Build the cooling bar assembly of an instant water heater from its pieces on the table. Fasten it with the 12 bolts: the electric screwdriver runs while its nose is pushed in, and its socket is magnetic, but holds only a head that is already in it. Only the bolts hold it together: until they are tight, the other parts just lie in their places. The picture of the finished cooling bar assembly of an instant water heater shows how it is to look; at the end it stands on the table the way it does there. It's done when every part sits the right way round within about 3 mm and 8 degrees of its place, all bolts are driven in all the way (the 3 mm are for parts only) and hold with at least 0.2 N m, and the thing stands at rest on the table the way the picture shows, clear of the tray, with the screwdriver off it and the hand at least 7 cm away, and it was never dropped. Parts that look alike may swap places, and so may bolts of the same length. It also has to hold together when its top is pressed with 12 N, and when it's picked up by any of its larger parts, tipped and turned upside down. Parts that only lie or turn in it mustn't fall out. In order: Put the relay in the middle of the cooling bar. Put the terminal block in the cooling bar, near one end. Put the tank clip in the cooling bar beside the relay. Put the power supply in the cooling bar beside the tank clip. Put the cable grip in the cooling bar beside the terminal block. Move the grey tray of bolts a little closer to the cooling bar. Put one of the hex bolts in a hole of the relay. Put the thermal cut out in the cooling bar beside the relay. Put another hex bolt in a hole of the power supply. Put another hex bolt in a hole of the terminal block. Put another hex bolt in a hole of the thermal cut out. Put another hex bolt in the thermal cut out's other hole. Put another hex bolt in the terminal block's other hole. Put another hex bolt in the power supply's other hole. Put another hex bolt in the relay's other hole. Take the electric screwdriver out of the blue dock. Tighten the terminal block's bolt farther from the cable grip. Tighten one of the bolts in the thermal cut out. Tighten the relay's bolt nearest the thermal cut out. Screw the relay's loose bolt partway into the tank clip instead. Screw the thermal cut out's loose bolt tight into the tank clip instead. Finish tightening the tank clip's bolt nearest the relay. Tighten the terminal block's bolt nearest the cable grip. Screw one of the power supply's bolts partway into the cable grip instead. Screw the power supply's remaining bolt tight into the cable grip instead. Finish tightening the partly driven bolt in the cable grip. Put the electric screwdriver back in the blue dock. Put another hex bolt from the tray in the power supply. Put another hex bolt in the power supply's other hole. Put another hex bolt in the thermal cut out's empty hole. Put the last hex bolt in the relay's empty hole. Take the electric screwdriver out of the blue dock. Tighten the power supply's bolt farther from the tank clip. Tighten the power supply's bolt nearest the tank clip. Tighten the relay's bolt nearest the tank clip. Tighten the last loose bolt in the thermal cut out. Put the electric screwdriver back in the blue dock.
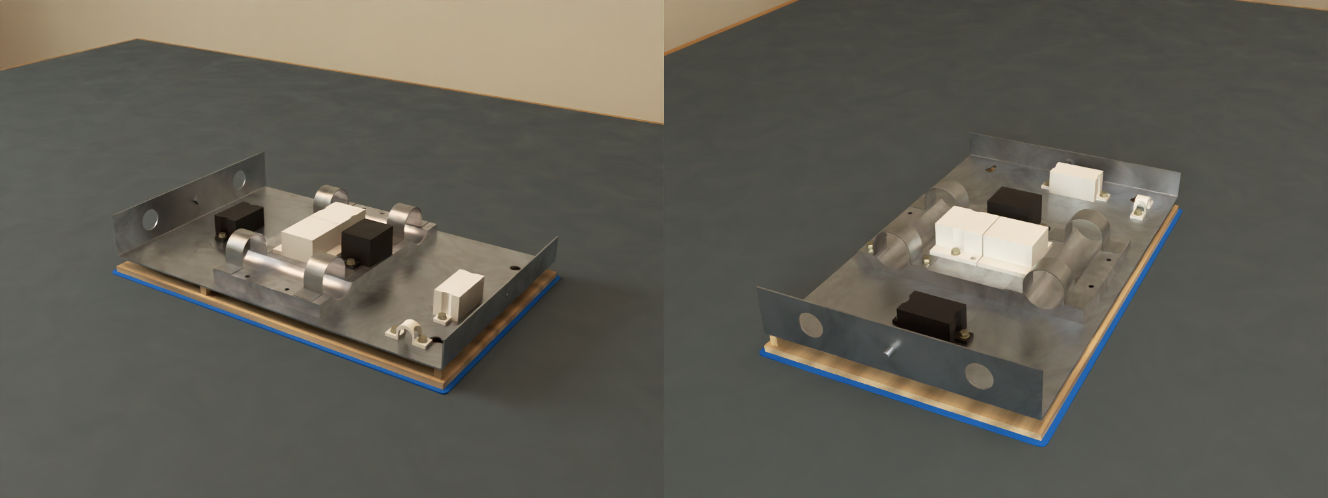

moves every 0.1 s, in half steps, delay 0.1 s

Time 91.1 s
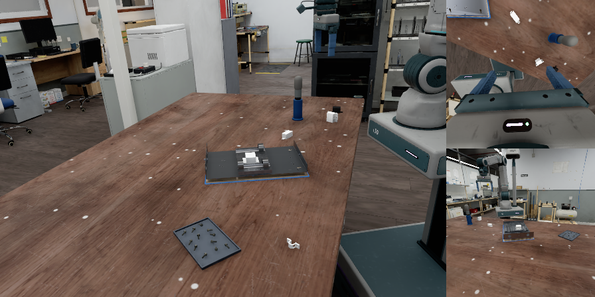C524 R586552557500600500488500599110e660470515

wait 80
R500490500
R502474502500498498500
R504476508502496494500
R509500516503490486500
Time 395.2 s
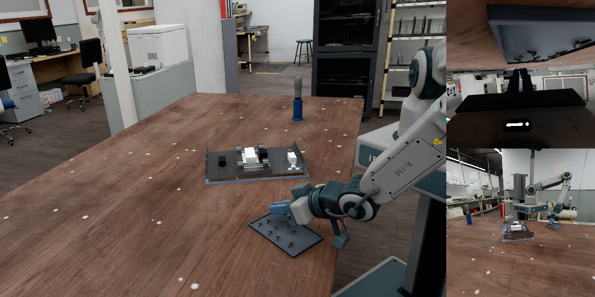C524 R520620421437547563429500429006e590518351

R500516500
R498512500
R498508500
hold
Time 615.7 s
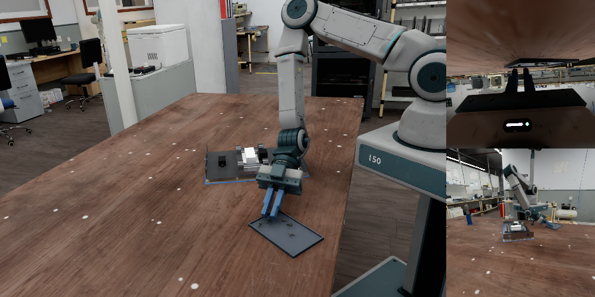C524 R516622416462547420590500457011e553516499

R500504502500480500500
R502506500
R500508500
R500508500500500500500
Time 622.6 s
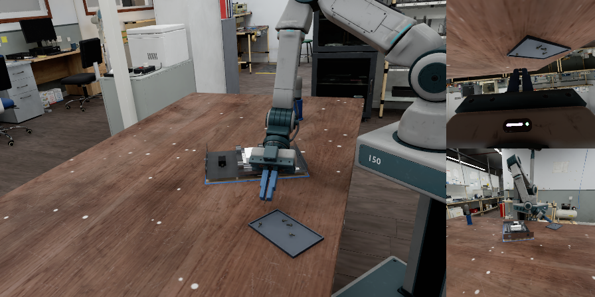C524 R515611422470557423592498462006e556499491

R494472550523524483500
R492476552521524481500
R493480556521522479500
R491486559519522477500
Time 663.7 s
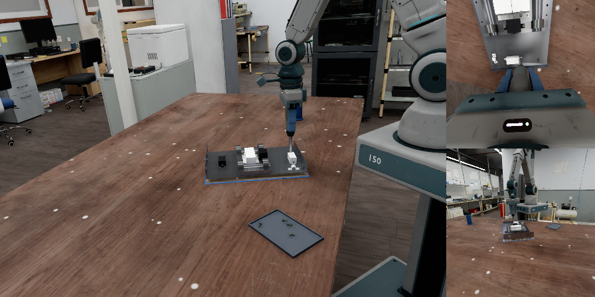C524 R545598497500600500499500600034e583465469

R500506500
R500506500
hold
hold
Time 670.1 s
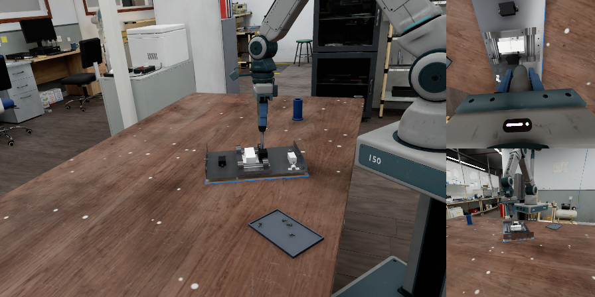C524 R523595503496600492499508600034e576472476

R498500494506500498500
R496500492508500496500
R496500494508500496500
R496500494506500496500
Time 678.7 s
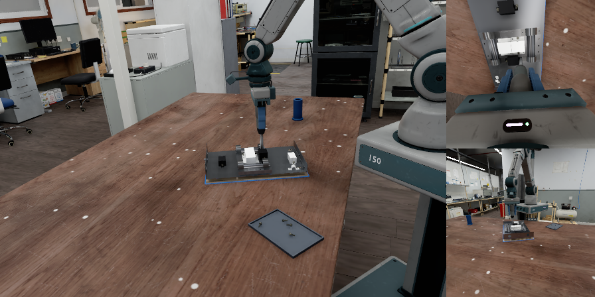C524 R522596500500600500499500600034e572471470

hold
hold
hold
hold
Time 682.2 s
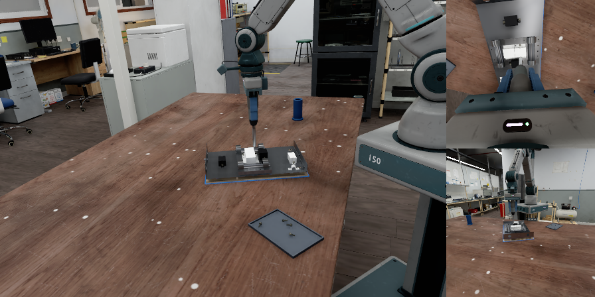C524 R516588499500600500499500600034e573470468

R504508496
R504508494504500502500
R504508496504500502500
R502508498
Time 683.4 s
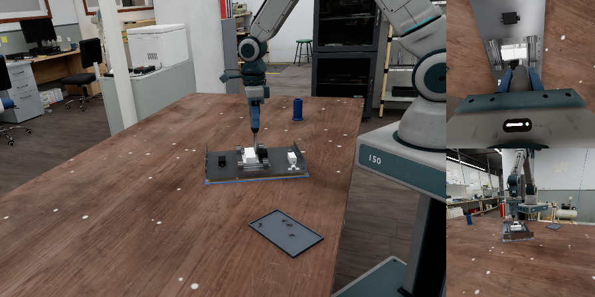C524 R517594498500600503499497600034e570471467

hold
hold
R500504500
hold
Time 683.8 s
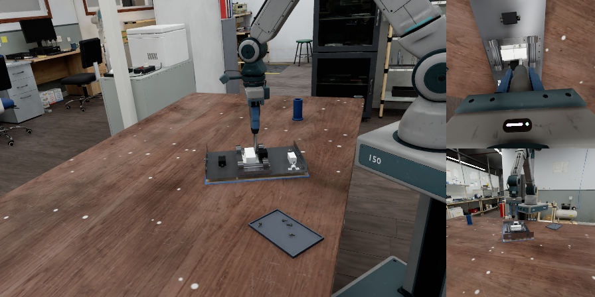C524 R517594498499600503499497600034e570471467

R500502502498500500500
R500500502496500498500
R498500504496500498500
R498500502496500500500
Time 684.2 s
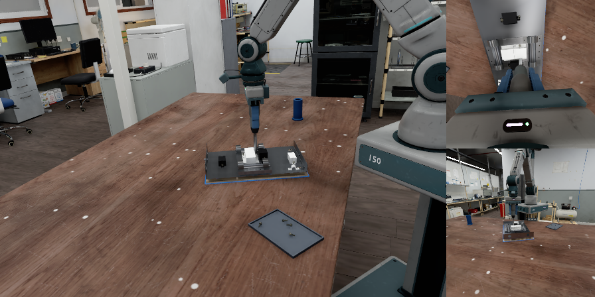C524 R517594499500600501499499600034e570472468

R500500502
R500500500
hold
hold
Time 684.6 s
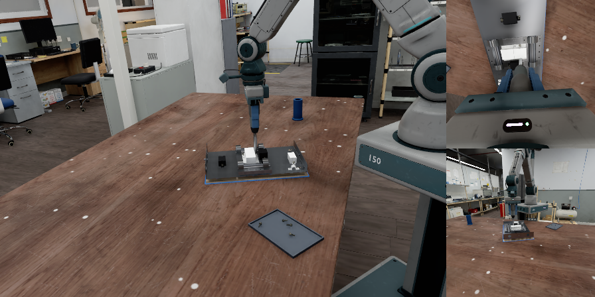C524 R517594499500600500499500600034e570472469

hold
hold
R500502500
R500506500
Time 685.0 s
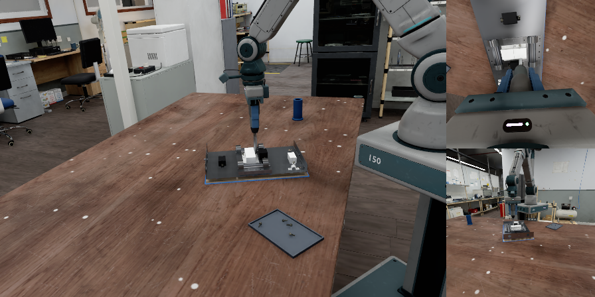C524 R517594499500600500499500600034e570472469

R500508500
R500510500
hold
R500508502
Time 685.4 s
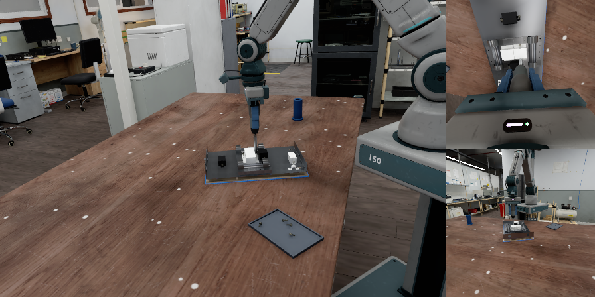C524 R517595499500600500499500600034e570472470

hold
hold
hold
hold
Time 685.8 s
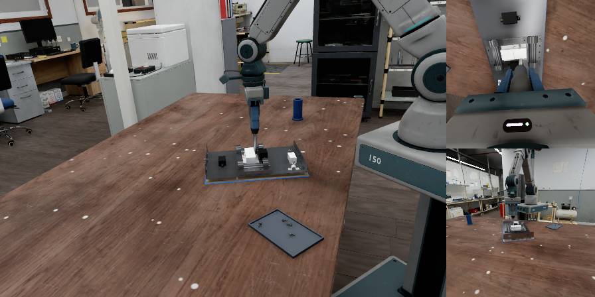C524 R517595499500600500499500600034e570472470

hold
hold
R500506500
hold
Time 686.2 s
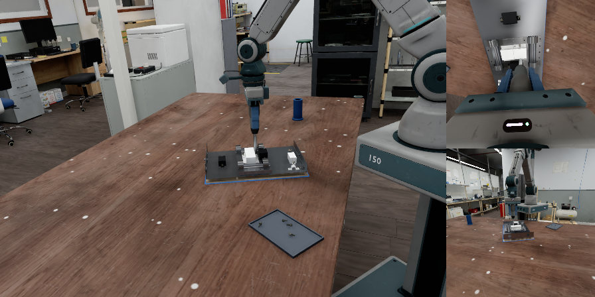C524 R517595499500600500499500600034e570472470

hold
R500508500
hold
hold
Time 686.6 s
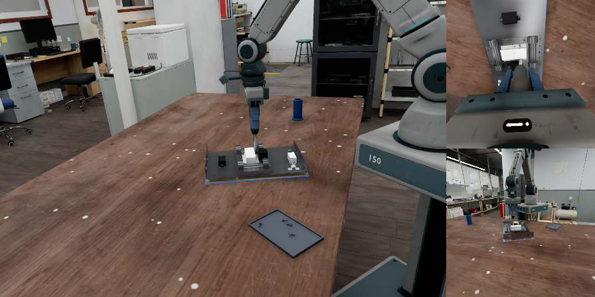C524 R517595499500600500499500600034e570473470

hold
hold
hold
hold
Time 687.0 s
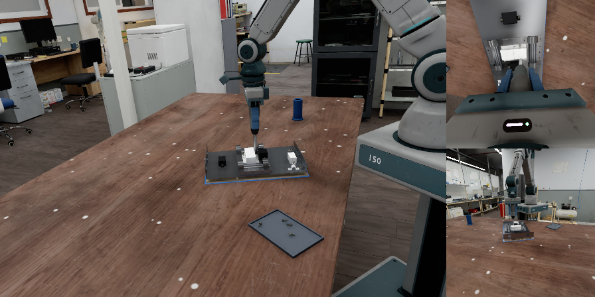C524 R517595499500600500499500600034e570473470

hold
hold
R498508500
hold
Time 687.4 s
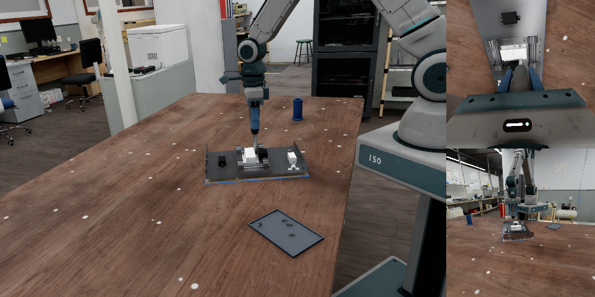C524 R517595499500600500499500600034e570473470

hold
R500506500500500500500
hold
hold
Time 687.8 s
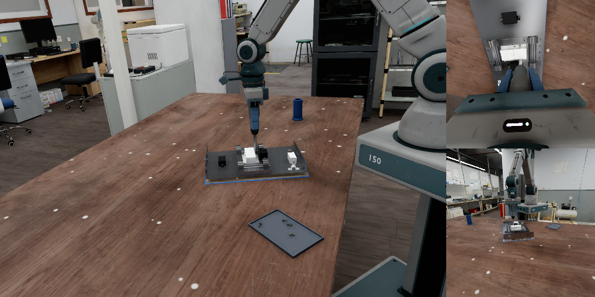C524 R517595499500600500499500600034e569473470

hold
hold
hold
hold
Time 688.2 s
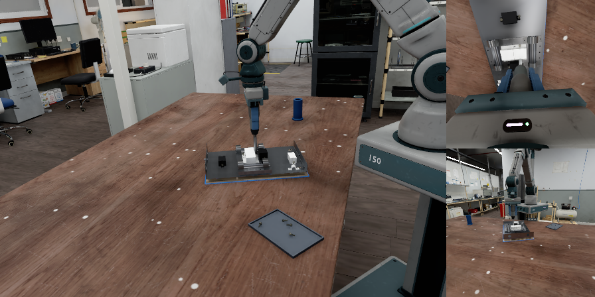C524 R517595499500600500499500600034e569473470

R500508500
hold
hold
R502506500
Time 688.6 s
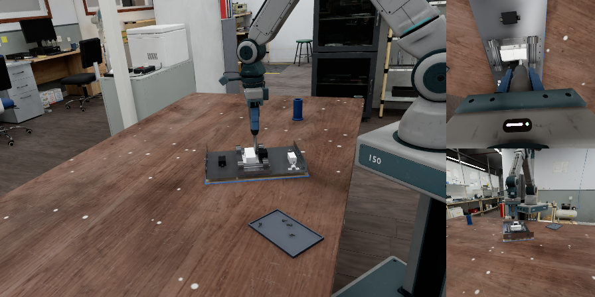C524 R517596499500600500499500600034e569473470

hold
hold
hold
hold
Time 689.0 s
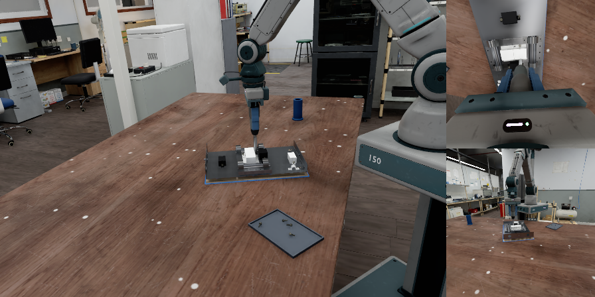C524 R517596499500600500499500600034e569473470

hold
hold
hold
hold
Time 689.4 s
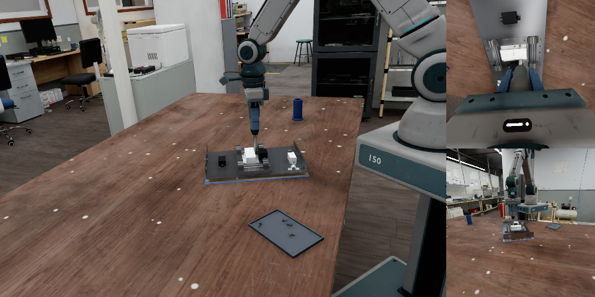C524 R517596499500600500499500600034e569473470

hold
hold
R500498500
R502484500
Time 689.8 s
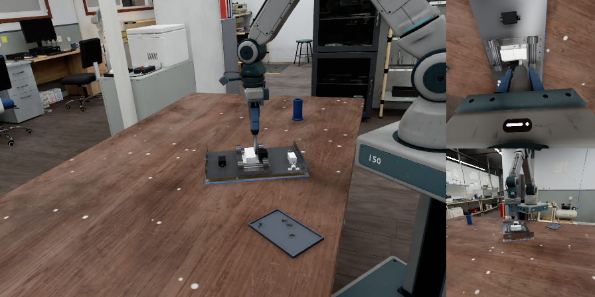C524 R517596499500600500499500600034e569473470

R502470500
R506456500
R492460500
R468472502
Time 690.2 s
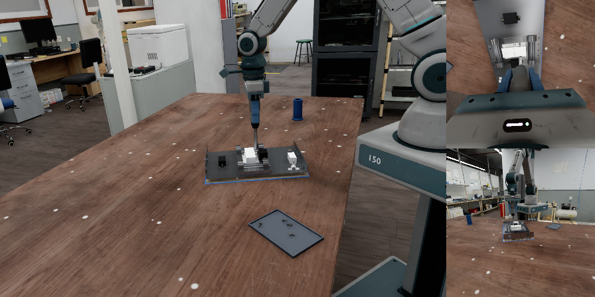C524 R518589499500600500499500600034e572470468

R452486500
R448496500
R460504500
R476510499
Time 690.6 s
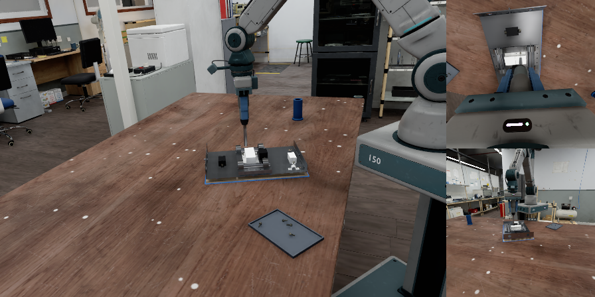C524 R508587499500600500499500600034e569472468

R490508498
R496502498
hold
hold
hold
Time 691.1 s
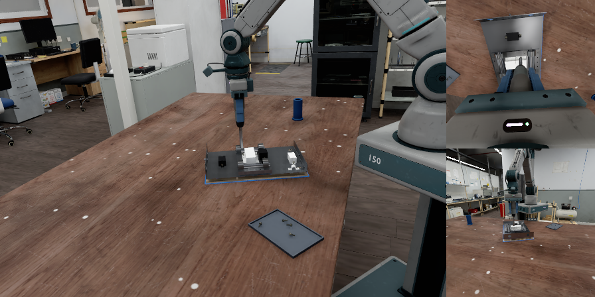C524 R506588499500600500499500600034e567474468

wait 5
R498500502498500496500
R494500502498500492500
R492502504498500492500e487516513
R492502504496500492500
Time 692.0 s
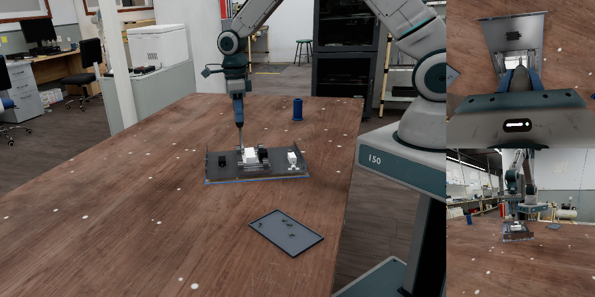C524 R505589500504600499499501600034e565475469

R494502504496500490500
R492502504498500490500
R492502502498500490500
R492500504496500492500
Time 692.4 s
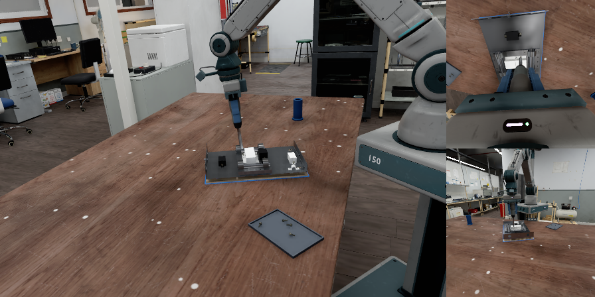C524 R503589500511599496499504600034e562479471

R492502504496500492500
R494506502498500492500
R496508502498500494500
R496508502498500494500
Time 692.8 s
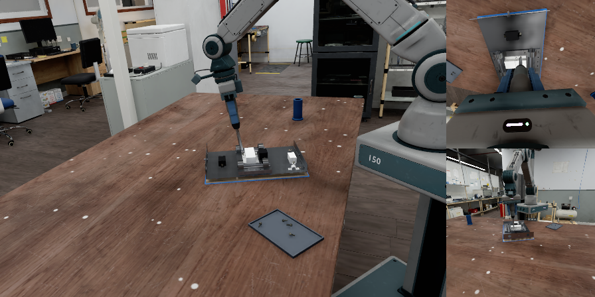C524 R502591501517598494499507600034e558483473

R498508502
R500510500
R502510500
R502508500
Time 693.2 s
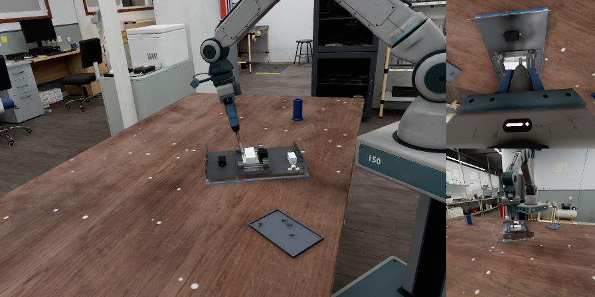C524 R501593501519598493499507600034e556486474

R502508498
R502508498
R502510498
hold
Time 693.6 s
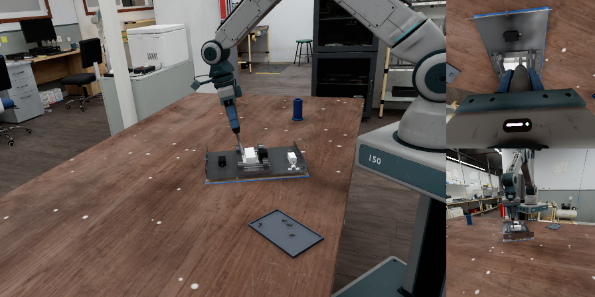C524 R502594501518598493499507600034e556486474

hold
R502506498
hold
R504506498500502504500
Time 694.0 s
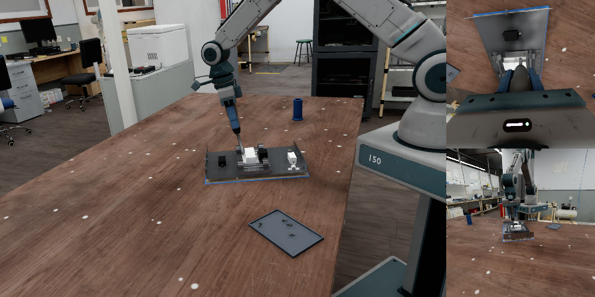C524 R502594501519598493499507600034e555486474

R506504498502502508500
R510500498504500510500
R510500496504498510500
R510502496504500508500
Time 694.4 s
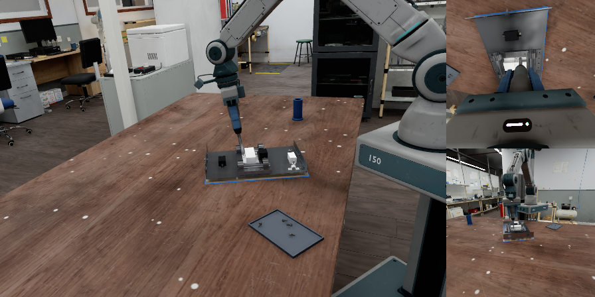C524 R503594501513599495500505600034e558484473

R510502496502500508500
R510502496502500508500
R510500496504500508500
R510500496504500508500
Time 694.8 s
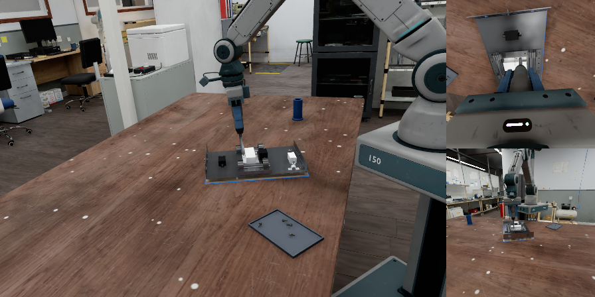C524 R505594500507600497499503600034e561480472

R510500496502500508500
R510498498502500508500
R508498498502488506500
R502498498500474502500
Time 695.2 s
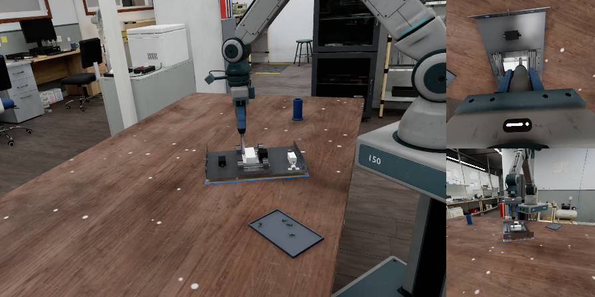C524 R507594499500600500498500600034e565476471

R500500500500466500500
R498500500500462498500
R500500500500462500500
R500500500500462500500
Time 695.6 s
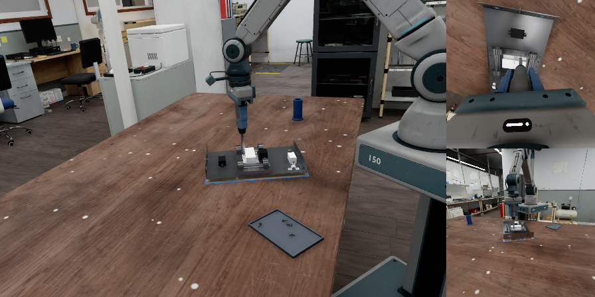C524 R507594499501600500473500596034e566476472

R502500500500462500500
R500500500500462500500
R500500500500464500500
R500500500500464500500
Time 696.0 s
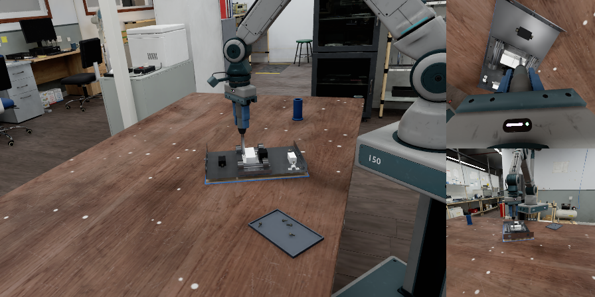C524 R507594499500600500447500585034e567476474

R500500500500462500500
R502500500500462500500
R502500500500474500500
hold
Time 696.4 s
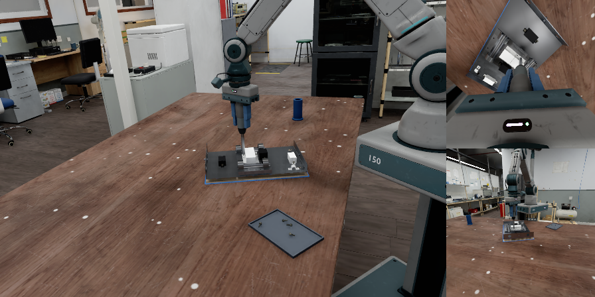C524 R507594499500600500427500568034e569477477

hold
hold
hold
hold
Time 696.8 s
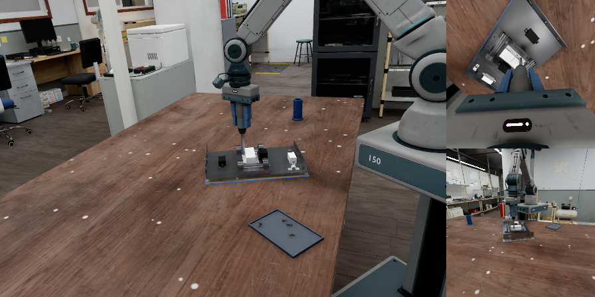C524 R507594499500600500425500566034e569477477

hold
hold
R500498498
hold
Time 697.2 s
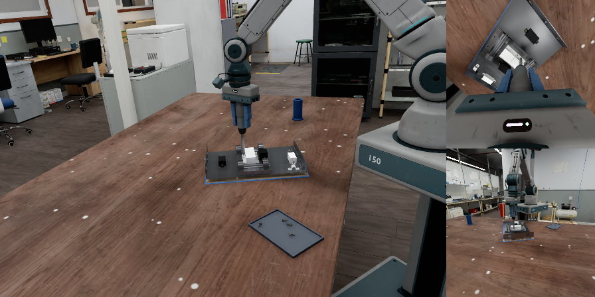C524 R507594499500600500425500567034e569477477

R500496500
R502494500
hold
R500496500
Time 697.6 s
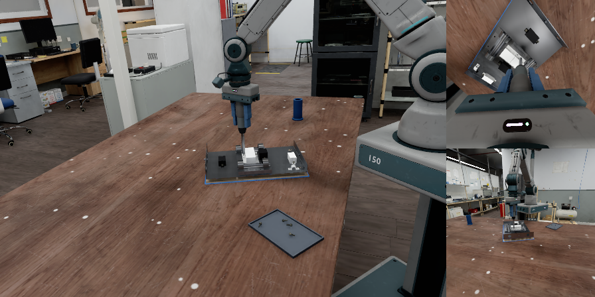C524 R507593499500600500425500567034e569477477

R500496500
hold
hold
hold
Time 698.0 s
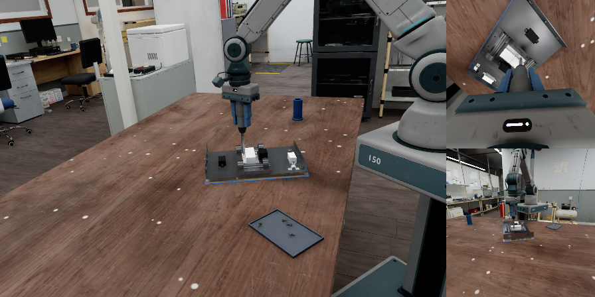C524 R507593499500600500425500567034e569476477

hold
hold
hold
R500490500
R500478500
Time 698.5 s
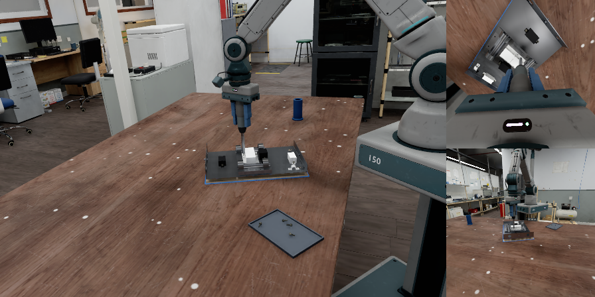C524 R507593499500600500425500567034e569476477

R498464498500508500500
R496456498500518500500
R496462502500528500500
R496476504500534500500
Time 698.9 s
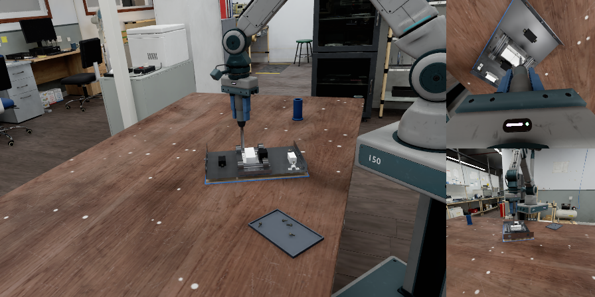C524 R507587499500600500430500571034e571474474

R494488506500536500500
R492494506500536500500
R494498506500534500500
R494498506500534500500
